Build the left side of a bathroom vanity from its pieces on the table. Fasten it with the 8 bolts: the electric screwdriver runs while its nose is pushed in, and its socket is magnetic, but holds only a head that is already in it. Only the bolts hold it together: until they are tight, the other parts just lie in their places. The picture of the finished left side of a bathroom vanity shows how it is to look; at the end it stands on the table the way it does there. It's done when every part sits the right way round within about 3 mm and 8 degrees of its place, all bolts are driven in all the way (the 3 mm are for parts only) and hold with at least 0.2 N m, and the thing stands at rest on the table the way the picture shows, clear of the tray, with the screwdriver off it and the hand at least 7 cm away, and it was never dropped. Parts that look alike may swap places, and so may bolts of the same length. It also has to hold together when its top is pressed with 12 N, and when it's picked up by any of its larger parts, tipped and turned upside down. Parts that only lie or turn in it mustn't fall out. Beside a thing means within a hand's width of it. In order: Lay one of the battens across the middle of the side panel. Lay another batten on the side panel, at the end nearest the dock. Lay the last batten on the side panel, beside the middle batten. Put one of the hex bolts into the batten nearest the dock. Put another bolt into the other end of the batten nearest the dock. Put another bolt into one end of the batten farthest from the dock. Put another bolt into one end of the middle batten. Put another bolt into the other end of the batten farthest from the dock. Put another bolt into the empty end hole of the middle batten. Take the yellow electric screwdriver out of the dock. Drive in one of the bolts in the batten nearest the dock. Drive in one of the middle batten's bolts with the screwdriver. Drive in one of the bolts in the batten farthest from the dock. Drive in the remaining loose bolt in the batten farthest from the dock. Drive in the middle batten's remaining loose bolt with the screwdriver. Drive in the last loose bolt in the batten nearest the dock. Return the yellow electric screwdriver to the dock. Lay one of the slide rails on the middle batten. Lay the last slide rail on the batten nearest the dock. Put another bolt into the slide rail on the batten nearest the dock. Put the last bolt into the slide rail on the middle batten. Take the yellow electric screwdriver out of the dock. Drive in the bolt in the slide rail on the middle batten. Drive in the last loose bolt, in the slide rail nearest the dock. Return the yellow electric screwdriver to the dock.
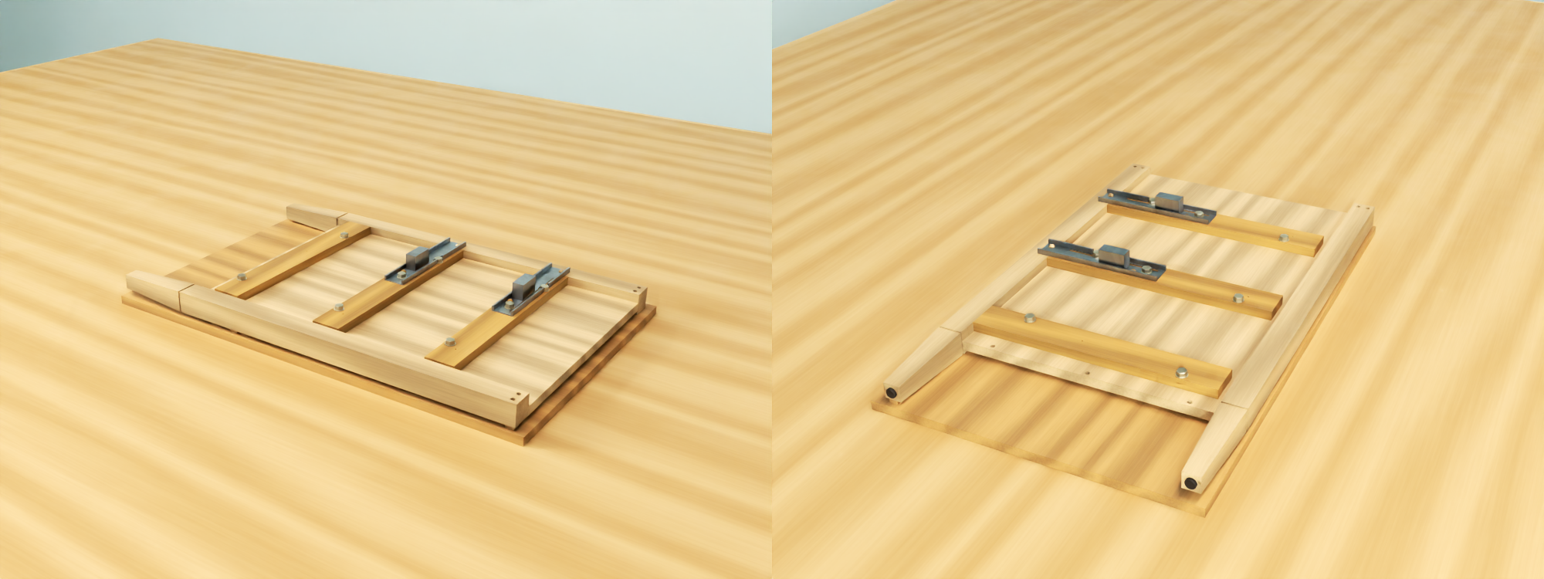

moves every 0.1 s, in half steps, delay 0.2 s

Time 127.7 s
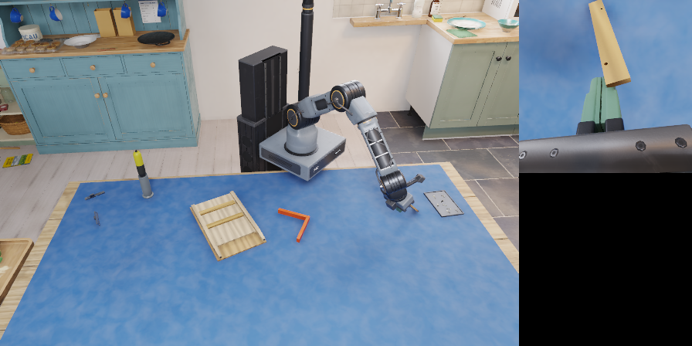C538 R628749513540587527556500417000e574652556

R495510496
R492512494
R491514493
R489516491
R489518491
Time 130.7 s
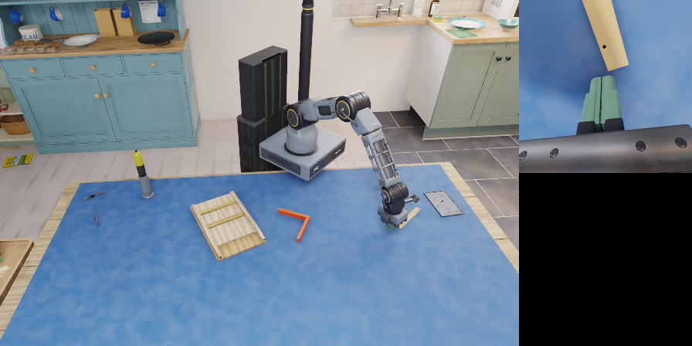C538 R620768507513599510556500417000e579661553

R500502500490500513500
R498504499491500511500
R496502499493500509500
R497500498
R495500493
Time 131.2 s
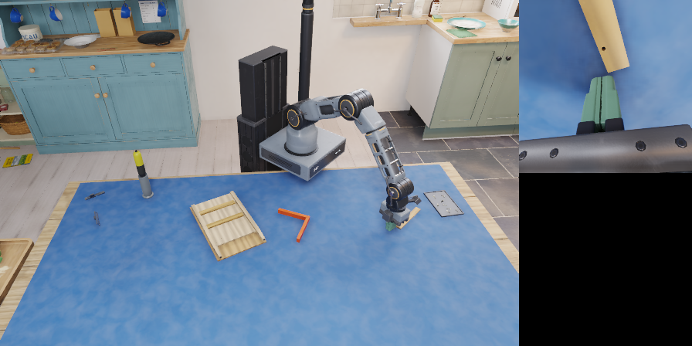C538 R620769507502600501556500417000e582661555

R490500490502500501500
R489496491
R492486494
R498474496
R506458502496500505500
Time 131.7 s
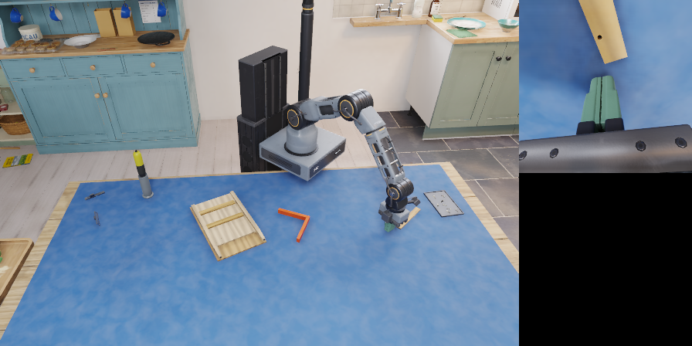C538 R618768505500600500556500417000e581661555

R512446507491498511540
R525440517484496520540
R536442526478496531540
R545452528473496537540
R544464525473496537540
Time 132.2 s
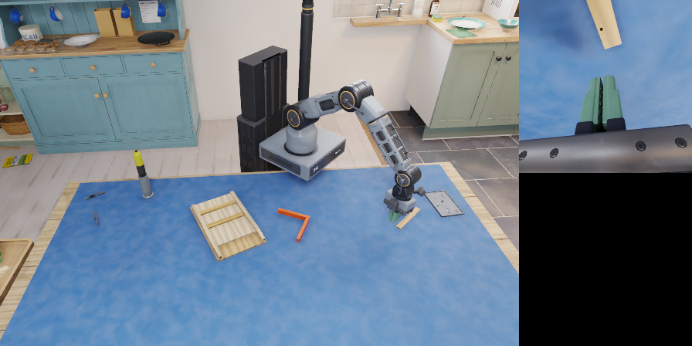C538 R621755507489599492558500419006e582655560

R538476523475496531540
R529482521480496525540
R521488519485496522538
R514492514490498515500
R509496507494498508500
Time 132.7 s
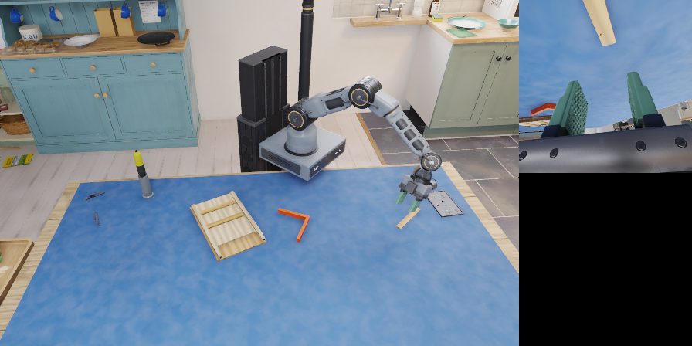C538 R631747513463588470561499421051e593656570

hold
hold
hold
hold
hold
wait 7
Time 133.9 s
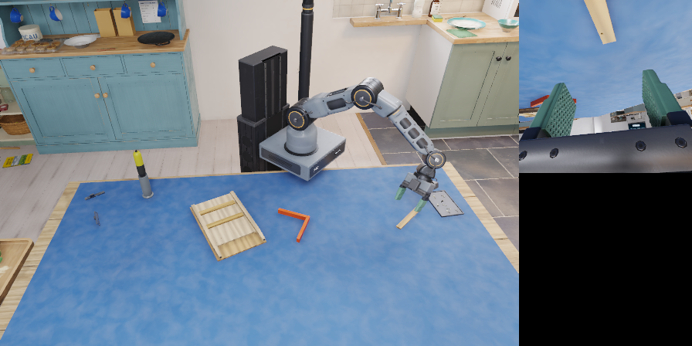C538 R633746514458585467562500421076e596658572

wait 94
R500502500501500498462
R502510501506498492500
R504520501512498484500
R508530503519496476500
R509538505524494470500
R511548506529492467500
R512552504529492464500
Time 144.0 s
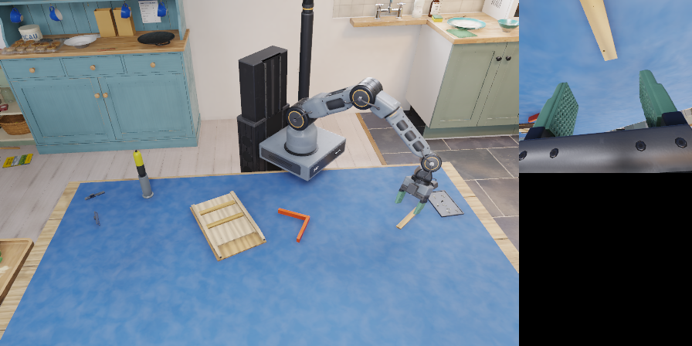C538 R634751515471592475564500423065e594657570

R512550504526492467500
R508542503521494473500
R506538499514496483500
R504534498507498491500
R504528501
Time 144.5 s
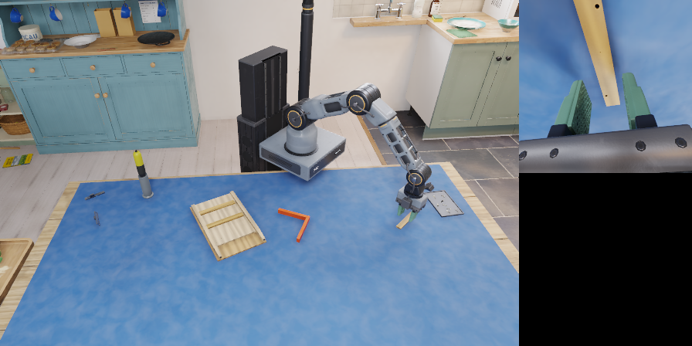C538 R637763516496600495568498427038e590660564

R502518501500500500462
R502508501
R500502500
hold
hold
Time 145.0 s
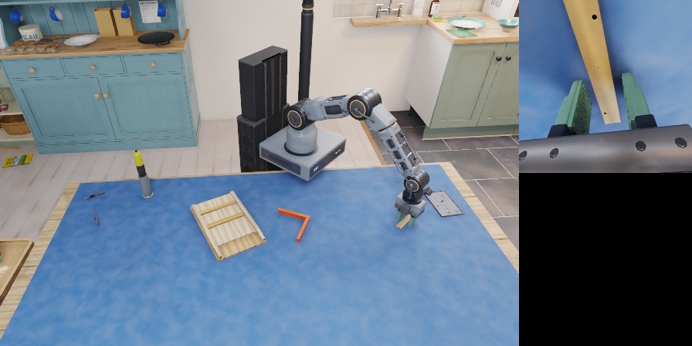C538 R637769516500600498569498427033e591664562

hold
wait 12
R500488500
R499472502498502499500
R489458501500508497500
R474452497500516497500
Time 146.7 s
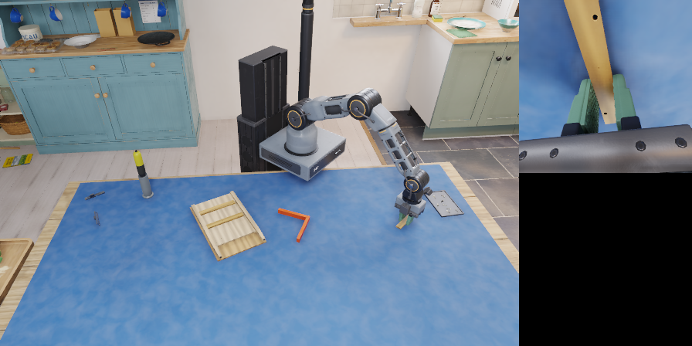C538 R637769516500600498569498427020e591663562

R449450493500528500500
R426454490503540502500
R409460492505550504500
R401466493505554504500
R398472491505556504500
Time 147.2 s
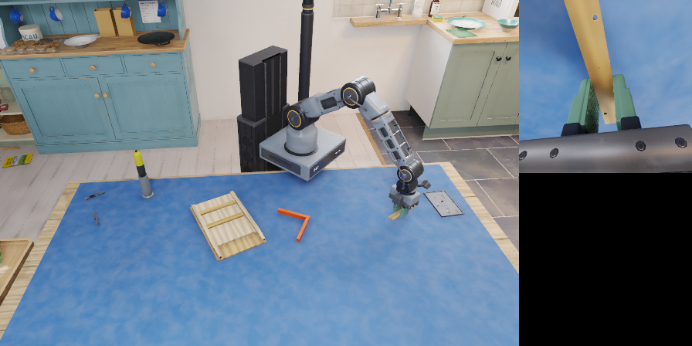C538 R627757516501600497553497415020e583652564

R397478488505558504500
R397484485505562504500
R394488485505562504500
R392490488505562504500
R394488493503564505500
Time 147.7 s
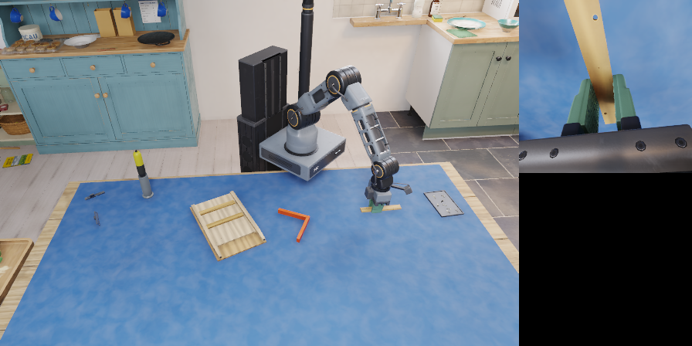C538 R600749513498600501503502400020e569642565

R395488491502564504500
R395490488502564504500
R395490488502566504500
R397490492502566504500
R397492492500566503500
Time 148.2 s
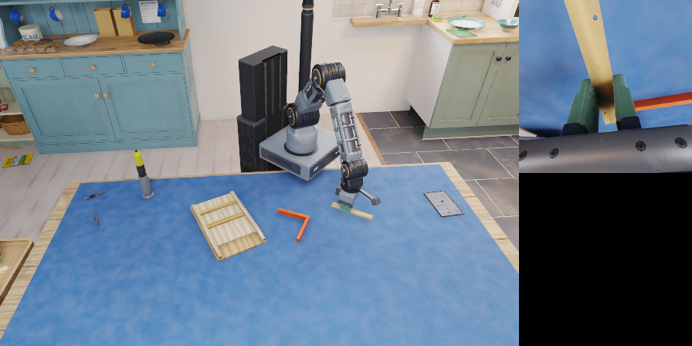C538 R572747511498600505447504415020e555637565

R395498488500566503500
R393498487500566503500
R393498487499566504500
R395502488499566504500
R396506487499566504500
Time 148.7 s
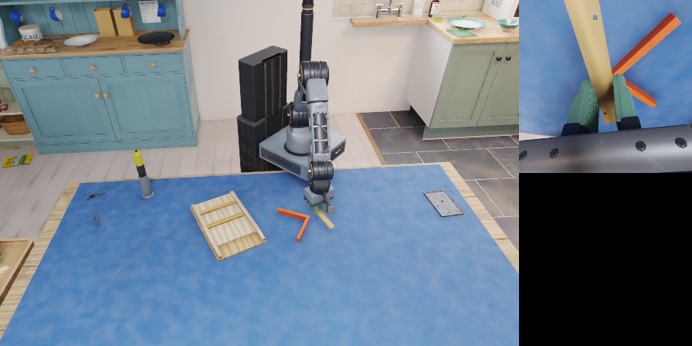C538 R544745509500600507408503461020e542635565

R399508486498566503500
R402508486498564503500
R403508484498562503500
R404512486498562503500
R401512490495562503500
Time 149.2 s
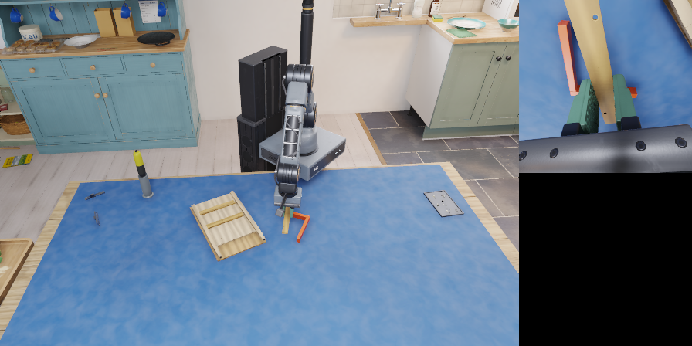C538 R517746506501600505402500522020e530638563

R398512493495560503500
R402514492495556503500
R410518488498552503500
R422522489498544503500
R431526491498538503500
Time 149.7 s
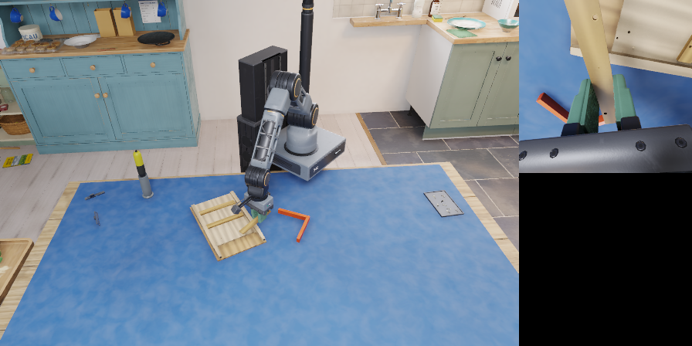C538 R491749504501600501429500570020e517644560

R447530493499528502500
R461534497500520500500
R478534498500510500500
R491528498500504500500
R498518499
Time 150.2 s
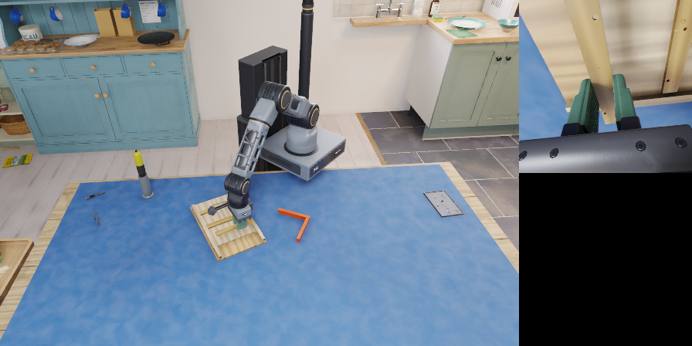C538 R474757502499600500454500589020e508652557

hold
hold
hold
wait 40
R502504501
R503510500501498498500
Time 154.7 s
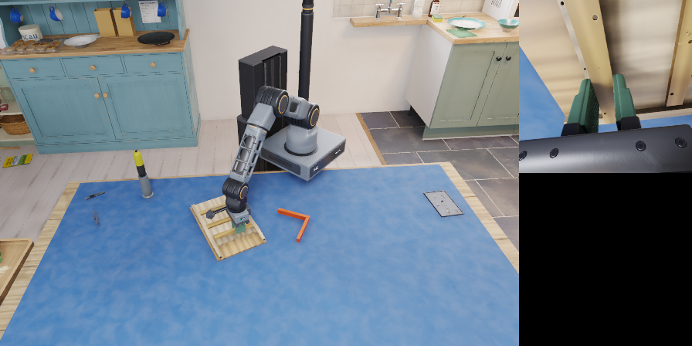C538 R473761502499600500456500590020e507655555

R504514501
R504512501501500498500
R503508500501500498500
R500508497
R500508497
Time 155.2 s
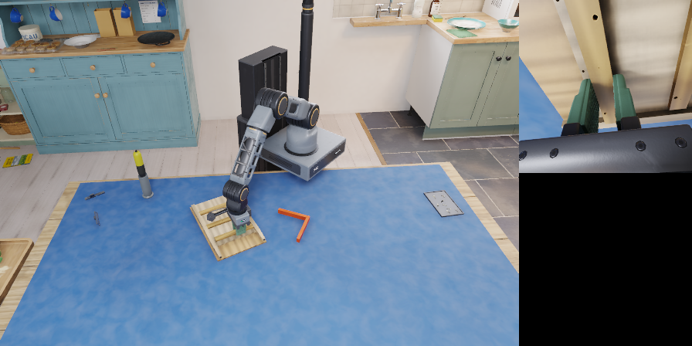C538 R474764502501600501455500590020e506657555

R500508500
R499506502
hold
R497504500
R496504502
R497504500
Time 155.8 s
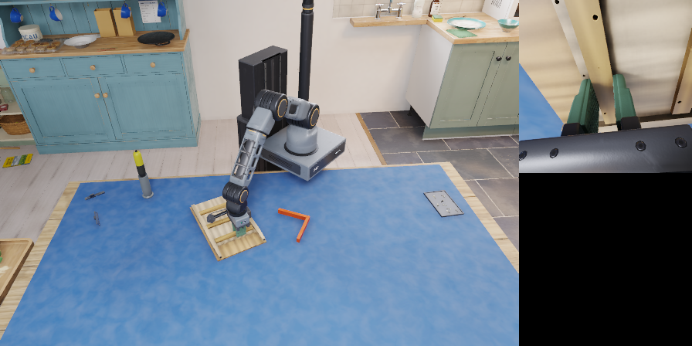C538 R473765502501600501455500589020e506658554

hold
R501502498
R502502497
R501502498
R503502500
R502502501
hold
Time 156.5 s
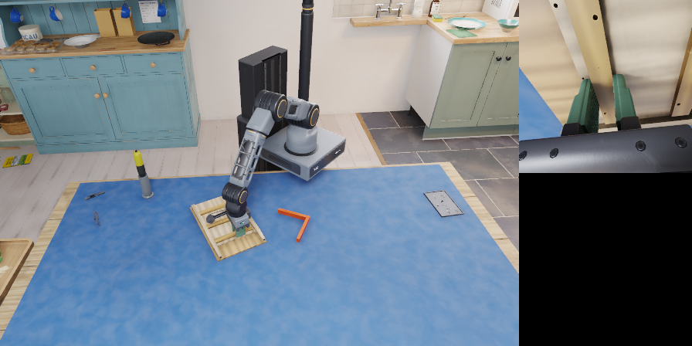C538 R473765502501600501455499589020e506659554

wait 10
R502502501500500500515
R502502501500500500511
hold
hold
hold
hold
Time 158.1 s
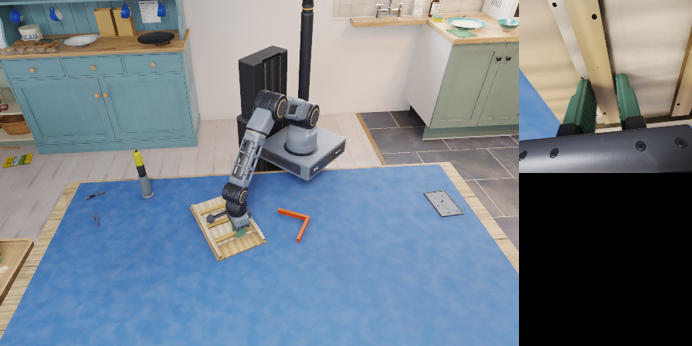C538 R473766502501600501455499589030e506658554

R501498498
R501488498
R498478499500500500525
R497474500
R497478500
R500482500
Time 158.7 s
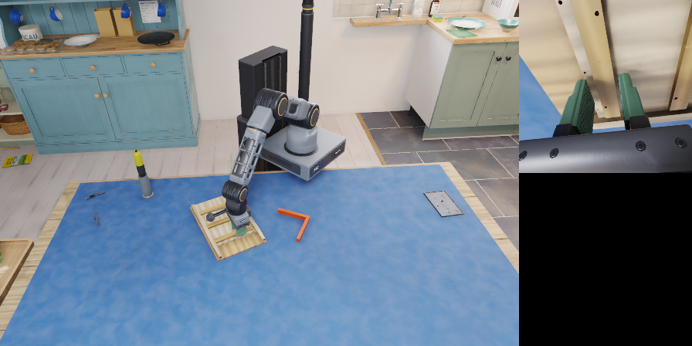C538 R473763502501600501455499589031e506657554

R502488501
hold
R500498500
hold
hold
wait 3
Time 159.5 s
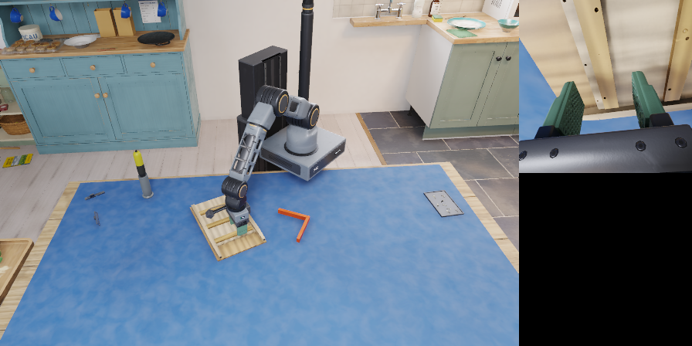C538 R473759502501600501455499589056e507655556

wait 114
R503492500500500500538
R510480500500500497500
R526470505501500496500
R547468509503500492500
R568470511506500489500
R583474514508500486500
R596478517508500486500
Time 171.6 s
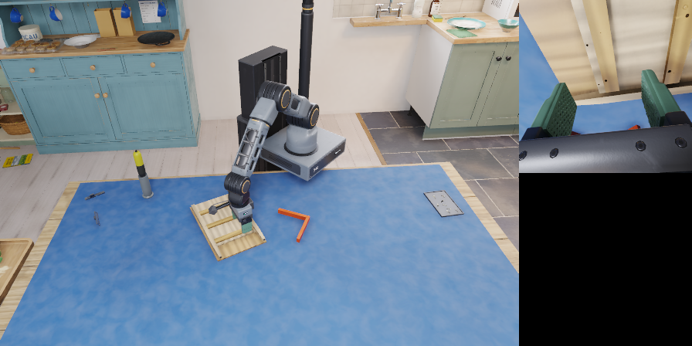C538 R478754503504600502455500589078e510650558

R606478517507500485500
R609480517508500483500
R606482517508500483500
R602484517507500485500
R601482521508500486500
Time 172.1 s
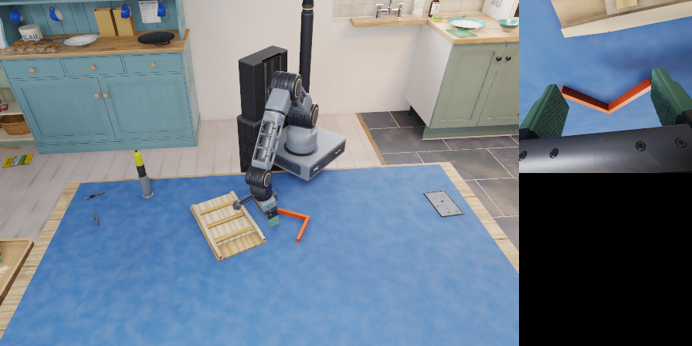C538 R501748506515599507455500589094e520643560

R599482523508500486500
R599484523507500485500
R602488519507500485500
R603492518507500488500
R604492516506500489500
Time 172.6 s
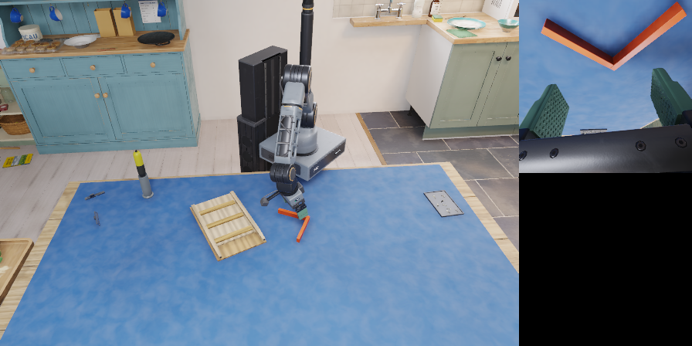C538 R531743512528595515455500589094e530637563

R602492517504500488500
R599490520504502488500
R601492521506502489500
R602494522505502491500
R605498519505502491500
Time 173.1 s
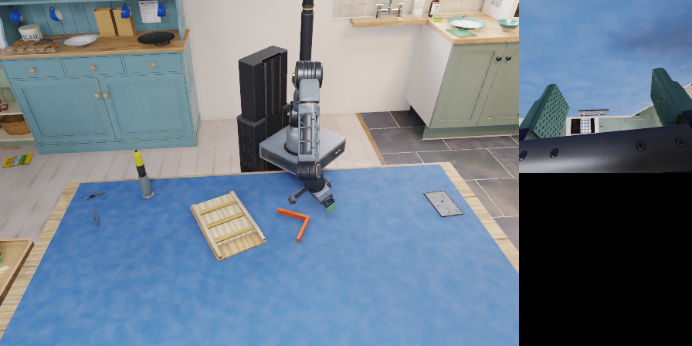C538 R558741516538591519455500589094e540635565

R606498517503504492500
R606496517503504492500
R603496518502504494500
R602500517502504494500
R602504517501506496500
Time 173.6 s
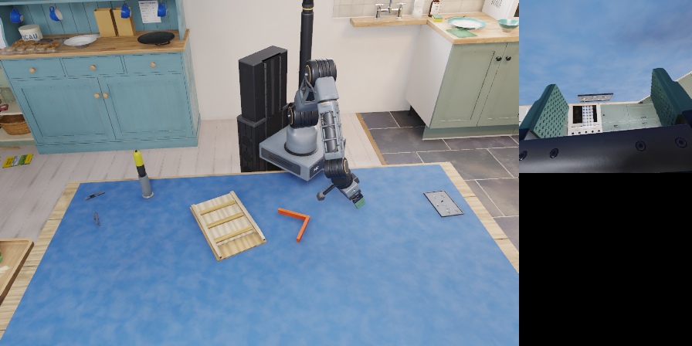C538 R585740521544587521457499591094e551635567

R600506518501506496500
R601502521500506497500
R602498519500506497500
R602496519498506499500
R603496518500508500500
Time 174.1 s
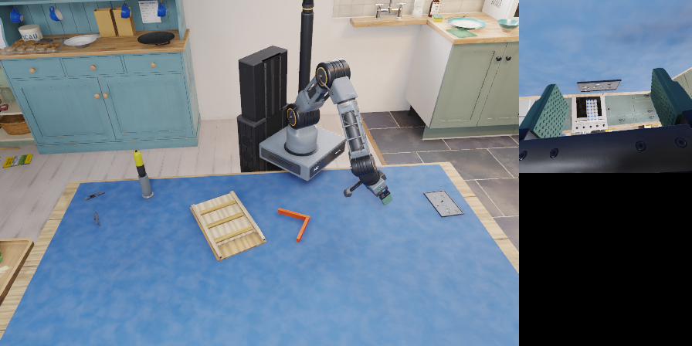C538 R612741526547586520462500592094e562637568

R602498519500508500500
R602498519498508499500
R602502519498508499500
R603506518501508498500
R603510515501508498500
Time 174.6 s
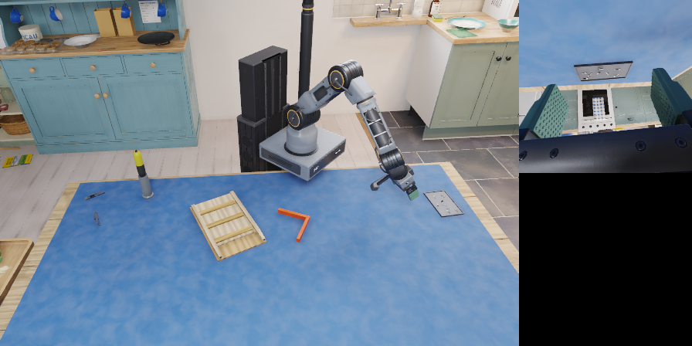C538 R639740531548586517467500595094e574640571

R601510514498508499500
R597510513498510499500
R593510512498510499500
R584510513498508499500
R574510513498506499500
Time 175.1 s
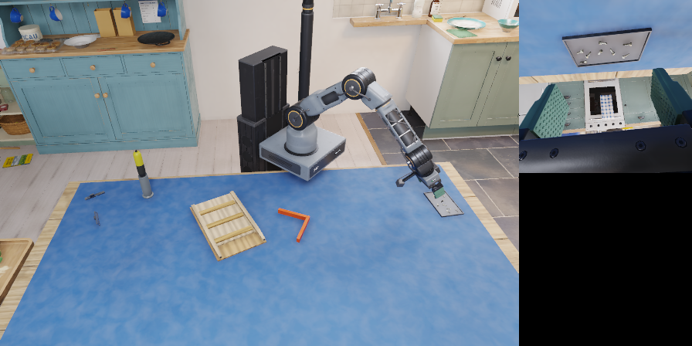C538 R663742535550586513473500596094e587649572

R564512512501506498500
R555514508501506498500
R542514505
R529514502498502499500
R516512500
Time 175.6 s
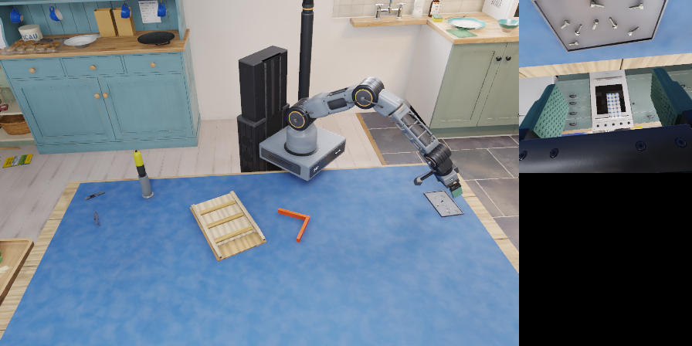C538 R684745538551586510480500598094e597659573

R506506499500502500500
hold
R500498500
hold
hold
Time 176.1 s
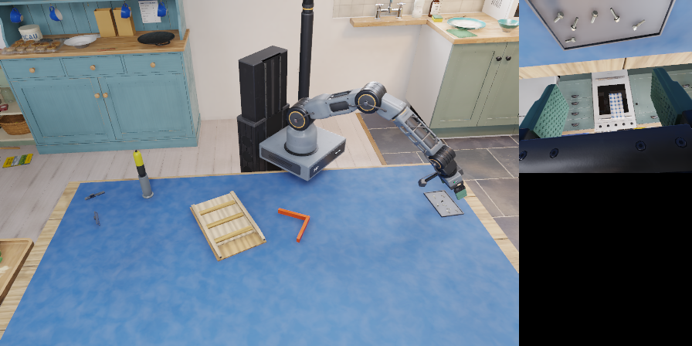C538 R688747538551586509482501598094e600663573

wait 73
R500500500494492501500
R498498499488484503500
R497498500481474505500
R498498503475464506500
R496500505469456506500
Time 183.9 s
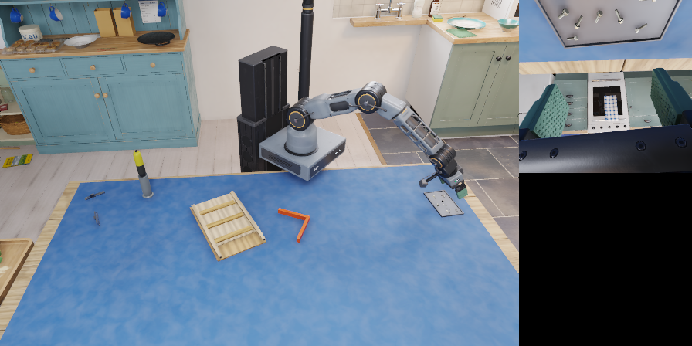C538 R688747538549587508474506596094e600663573

R495500506465448508500
R493500505463444511500
R493500505462442513460
R493502505463442514460
R493502505465440516460
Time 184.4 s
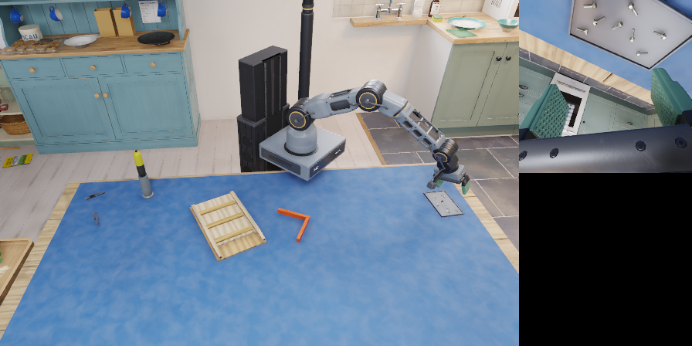C538 R686747539539592501434528570094e601662576

R495502503465440516500
R496502505466440517460
R495502506467440520460
R493504505467442520465
R493504505468440521500
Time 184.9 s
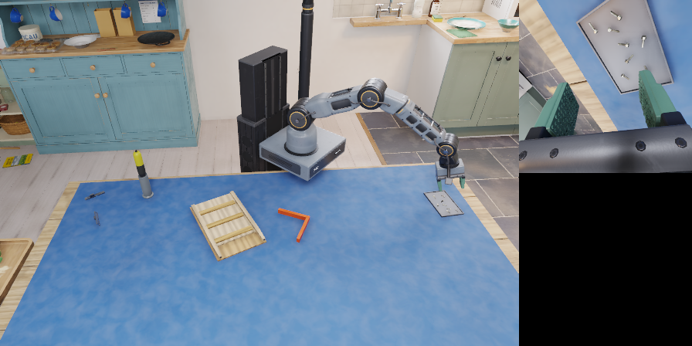C538 R685747541528595489405529513064e603662579

R493502505467440522500
R495502503469442524500
R495502506470442525500
R496504505470442528500
R496502505470442528500
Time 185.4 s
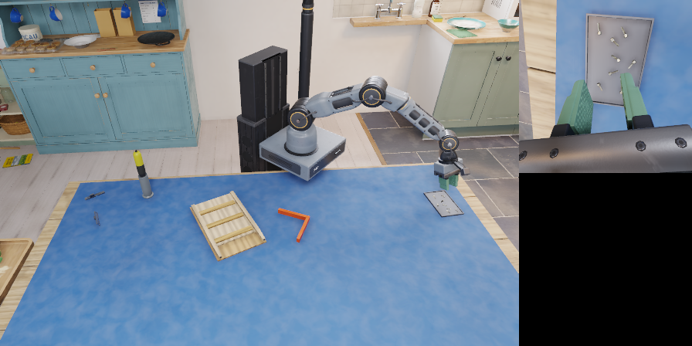C538 R684748542518595474411504455034e605662583

R496502505471442530500
R495504506472442532500
R495506506472444532500
R493504505473444535500
R495502503471444536500
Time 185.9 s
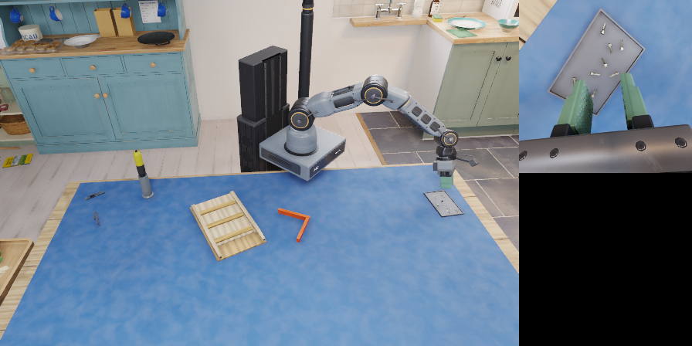C538 R683749543511590457450467420034e607663588

R496502505473446537500
R496502505475446539500
R495504503475448539500
R493504505475448539500
R493504505473448540500
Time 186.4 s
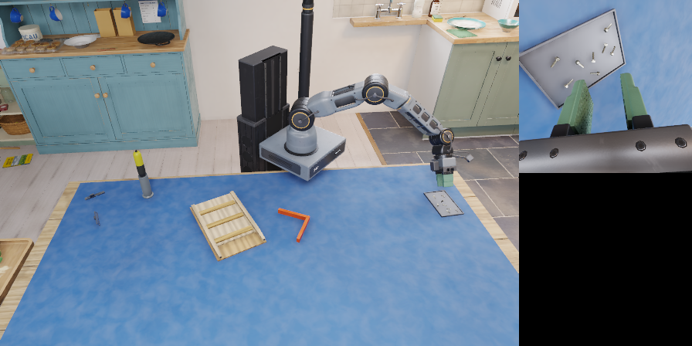C538 R682749544507580440510440421034e609664592

R496504505474450543500
R496508505474450543500
R495508506474452543500
R494506508472452545500
R495506506473452547500
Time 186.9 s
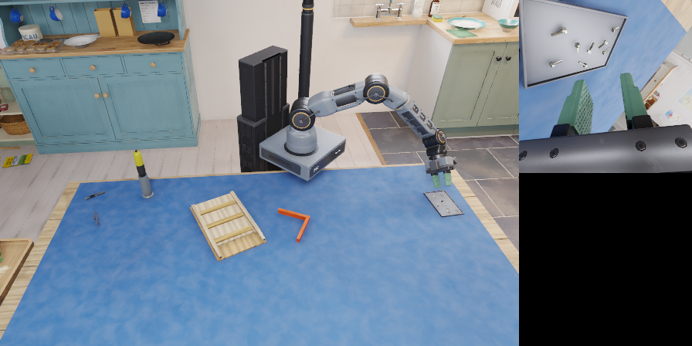C538 R680751546510567427565440454034e610665595

R495508503473454547500
R493508502475458544500
R495510503476460540500
R496510505479464537500
R496512505481470534500
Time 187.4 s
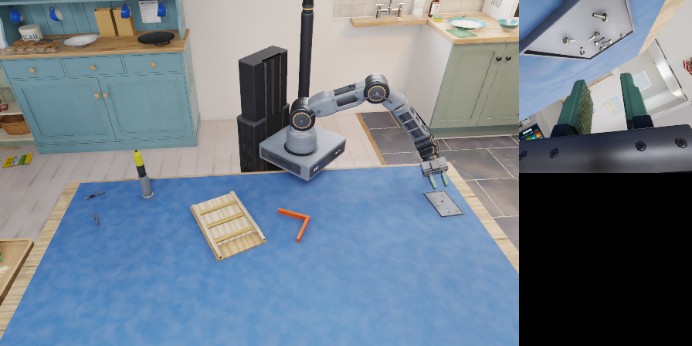C538 R679753547517554418595469500034e611666598

R498514503483476528500
R499516502487480523500
R499516502492486517500
R499516502495494509500
R500512500
